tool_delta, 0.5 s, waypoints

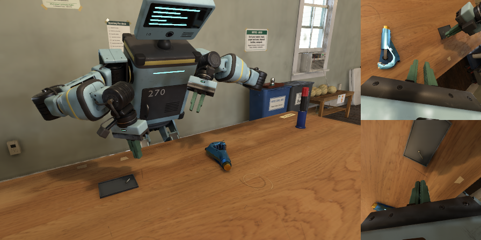R -157 303 618, 12 98 16, -90 4 43, 2. L 48 195 777, -34 82 -46, -94 -27 20, 16. Base. Camera 1143, -1 29 96, 100 5 0

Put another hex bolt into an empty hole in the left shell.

R395455466504468513498 L517535490490517497500 B500500500
